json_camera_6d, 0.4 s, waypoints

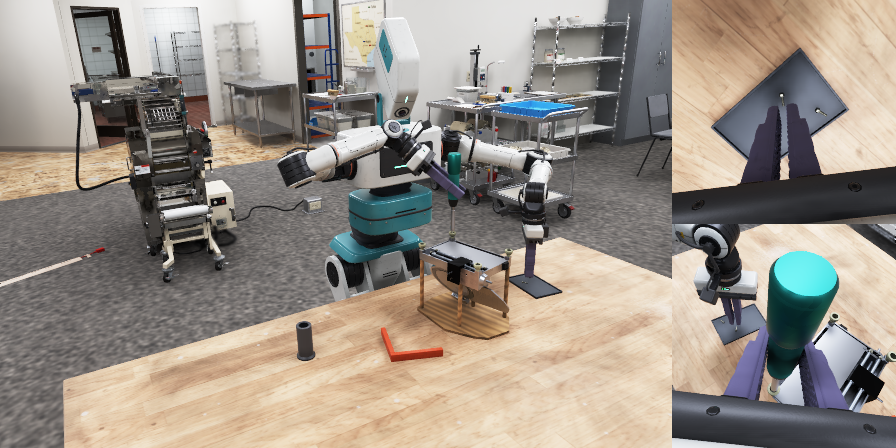R 350 -92 1481, 76 65 -2, -31 34 -89, 31. L 602 150 1630, 5 94 34, 23 -34 91, 8. Base. Camera 768, -5 -94 -34
{"right": {"position": [0.350, -0.092, 1.481], "rotation": [0.567, -0.684, -0.458, -0.310, 0.338, -0.889], "gripper": 0.031}, "left": {"position": [0.602, 0.150, 1.630], "rotation": [-0.972, -0.027, 0.233, 0.228, -0.339, 0.913], "gripper": 0.008}, "base": [0.000, 0.000, 0.000]}

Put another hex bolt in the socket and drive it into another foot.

{"right": {"position": [0.350, -0.088, 1.484], "rotation": [0.567, -0.684, -0.458, -0.310, 0.338, -0.889], "gripper": 0.000}, "left": {"position": [0.602, 0.150, 1.630], "rotation": [-0.972, -0.026, 0.233, 0.228, -0.339, 0.913], "gripper": 0.009}, "base": [0.000, 0.000, 0.000]}
